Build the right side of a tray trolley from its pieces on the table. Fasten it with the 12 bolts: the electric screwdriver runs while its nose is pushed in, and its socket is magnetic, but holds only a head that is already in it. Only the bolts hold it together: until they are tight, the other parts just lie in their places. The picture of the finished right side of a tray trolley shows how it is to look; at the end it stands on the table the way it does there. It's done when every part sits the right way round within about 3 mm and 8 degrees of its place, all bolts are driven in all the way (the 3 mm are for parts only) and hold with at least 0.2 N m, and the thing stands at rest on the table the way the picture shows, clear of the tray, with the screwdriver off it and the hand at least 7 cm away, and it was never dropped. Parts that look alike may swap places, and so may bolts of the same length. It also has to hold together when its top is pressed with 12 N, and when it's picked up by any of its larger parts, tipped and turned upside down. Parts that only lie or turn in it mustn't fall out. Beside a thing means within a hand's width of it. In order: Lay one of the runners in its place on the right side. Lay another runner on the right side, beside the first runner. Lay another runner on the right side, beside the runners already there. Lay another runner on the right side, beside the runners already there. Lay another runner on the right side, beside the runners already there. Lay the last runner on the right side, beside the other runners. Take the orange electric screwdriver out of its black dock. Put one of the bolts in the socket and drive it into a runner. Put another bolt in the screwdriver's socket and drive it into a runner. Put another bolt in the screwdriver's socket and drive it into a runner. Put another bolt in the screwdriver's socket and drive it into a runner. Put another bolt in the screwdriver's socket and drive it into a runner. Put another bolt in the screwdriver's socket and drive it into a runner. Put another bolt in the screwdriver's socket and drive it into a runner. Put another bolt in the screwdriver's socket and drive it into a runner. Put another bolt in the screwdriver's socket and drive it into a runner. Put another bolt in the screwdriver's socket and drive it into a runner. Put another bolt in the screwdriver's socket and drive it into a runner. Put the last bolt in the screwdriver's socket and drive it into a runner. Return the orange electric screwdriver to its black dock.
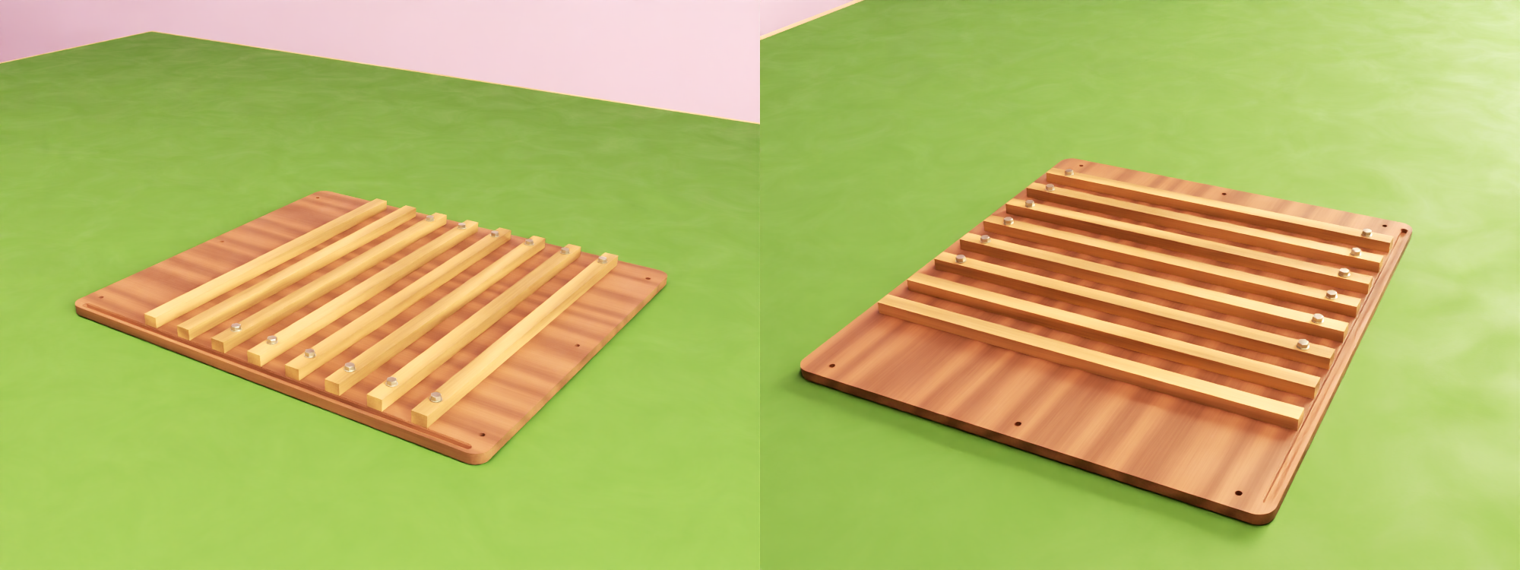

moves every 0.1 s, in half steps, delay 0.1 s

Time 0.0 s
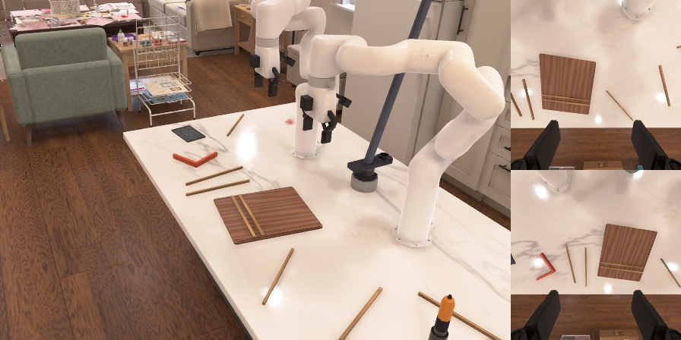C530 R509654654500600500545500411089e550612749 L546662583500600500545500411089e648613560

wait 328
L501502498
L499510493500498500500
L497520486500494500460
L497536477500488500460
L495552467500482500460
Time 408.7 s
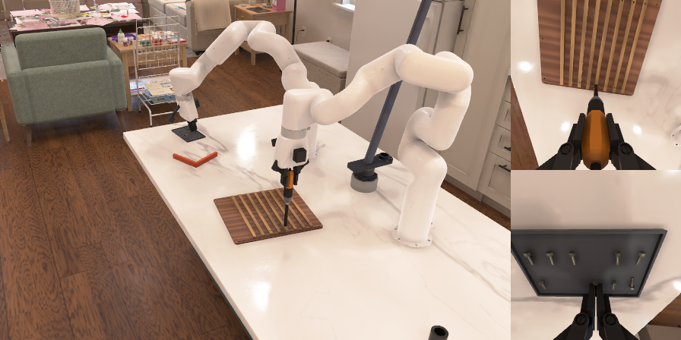C530 R431745776520597512441502581002e504630736 L528702585498600499589502545027e631609584

hold
hold
hold
hold
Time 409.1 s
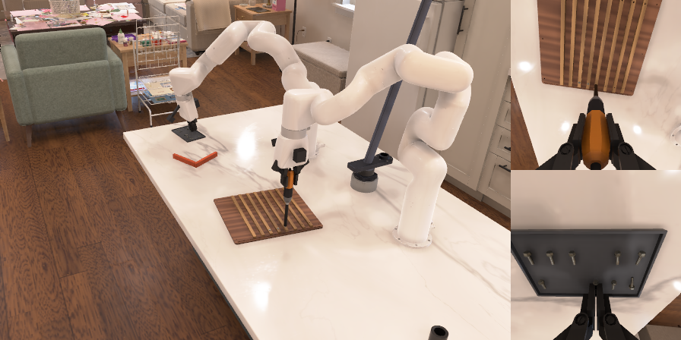C530 R431745776520597512441502581002e504630736 L528702585498600499589502545027e631609584

hold
hold
hold
hold
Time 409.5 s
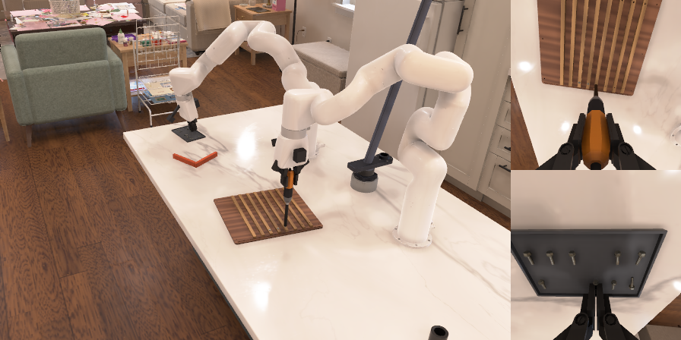C530 R431745776520597512441502581002e504630736 L528702585498600499589502545027e631609584

hold
hold
hold
hold
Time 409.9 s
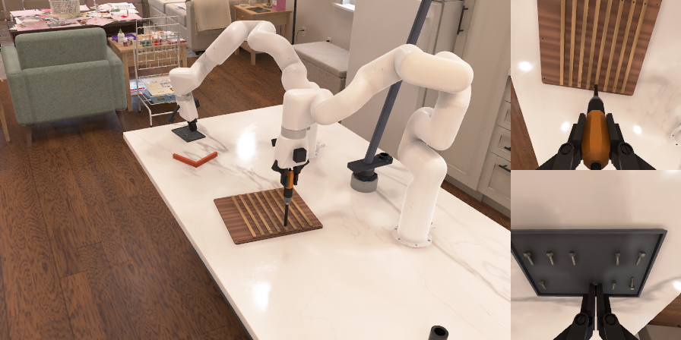C530 R431745776520597512441502581002e504630736 L528702585498600499589502545027e631609584

hold
hold
hold
hold
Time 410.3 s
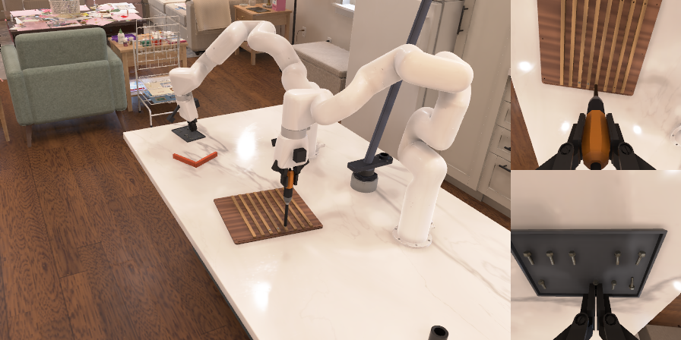C530 R431745776520597512441502581002e504630736 L528702585498600499589502545027e631609584

hold
hold
hold
hold
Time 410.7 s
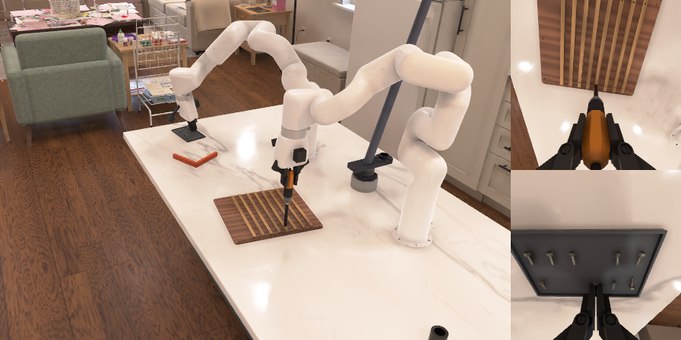C530 R431745776520597512441502581002e504630736 L528702585498600499589502545027e631609584

hold
hold
hold
hold
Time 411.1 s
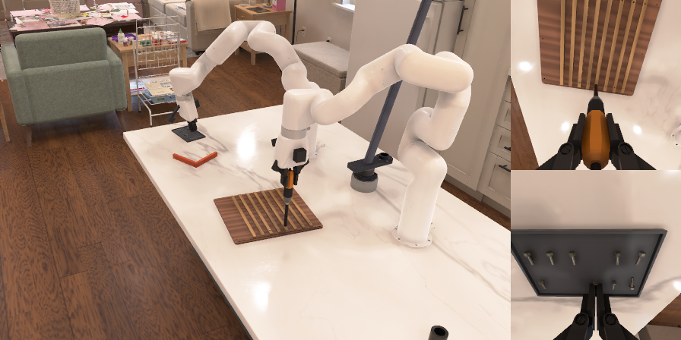C530 R431745776520597512441502581002e504630736 L528702585498600499589502545027e631609584

hold
L502508501
L500502500
L498496499
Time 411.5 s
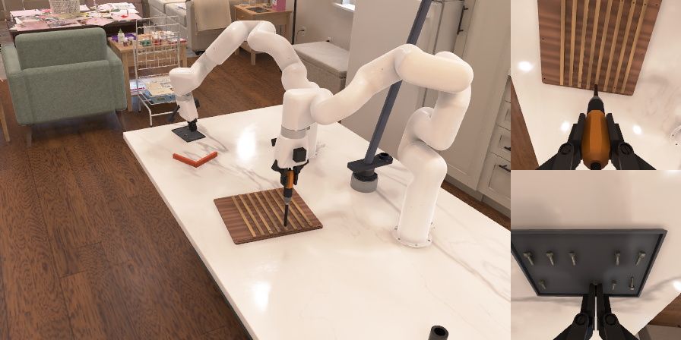C530 R431745776520597512441502581002e504630736 L528701585498600499589502545027e631609584

L496496498
L496496498
L498494499
L502496501
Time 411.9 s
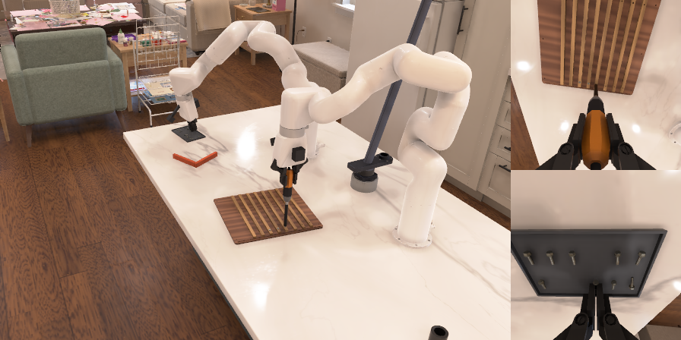C530 R431745776520597512441502581002e504630736 L527701585499600499589501545027e630609583

hold
hold
hold
hold
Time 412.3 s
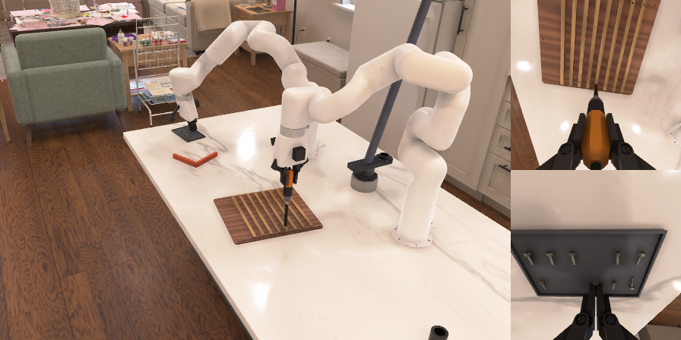C530 R431745776520597512441502581002e504630736 L527701585499600499589501545027e630609583

hold
hold
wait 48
L502498501
L504498502
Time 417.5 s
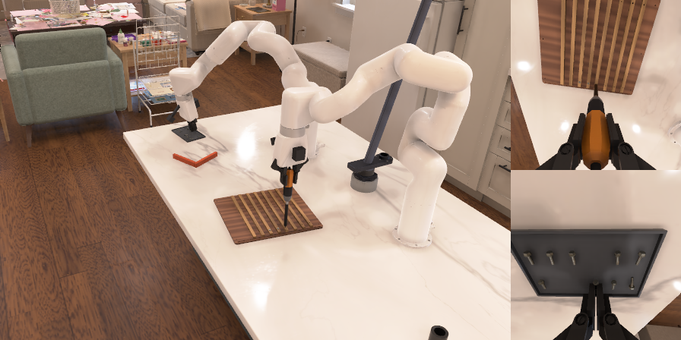C530 R431745776520597512441502581002e504630736 L527701585499600499589501545027e630609583

hold
L501498503
L501498503
hold
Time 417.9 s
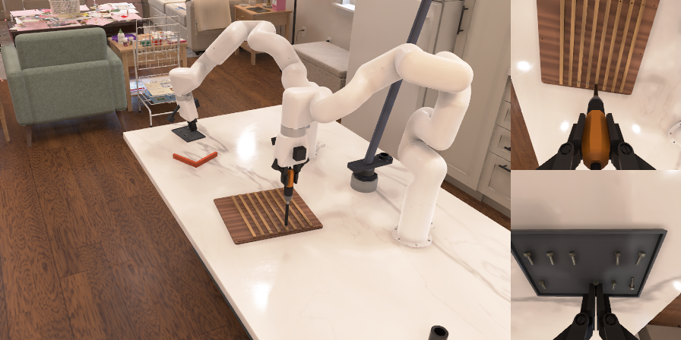C530 R431745776520597512441502581002e504630736 L528701586499600499589501545027e631609584

hold
hold
hold
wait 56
L500502500
